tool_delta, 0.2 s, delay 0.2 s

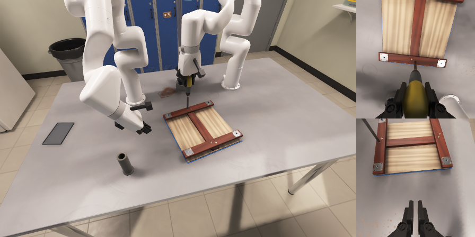R -154 531 473, 51 84 17, 31 1 -95, 8. L 43 439 701, -2 100 -1, -86 -2 -51, 34. Camera 658, -1 71 71, 100 2 0

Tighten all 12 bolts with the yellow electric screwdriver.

R500500500500500500501 L501500500500500500466
